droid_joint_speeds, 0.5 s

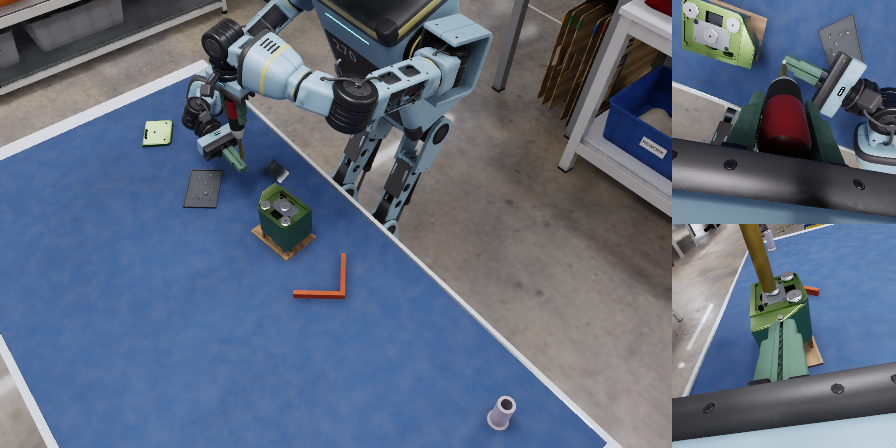R joints 59 26 -48 84 -66 56 -73, 502 -1 171, -4 97 -23, 100 4 0, 2. L joints 121 11 -83 80 -81 101 82, 501 11 357, 0 0 -100, 20 -98 0, 37. Torso joints 459. Base. Camera 1018 1024 1329, -40 -48 -78, -78 63 1

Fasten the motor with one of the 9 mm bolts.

[0.00, 0.00, 0.00, 0.00, 0.00, 0.00, 0.00, 1.00, -0.07, 0.01, -0.04, 0.04, -0.05, -0.07, 0.01, 0.75, 0.000, 0.000, 0.000, 0.000]
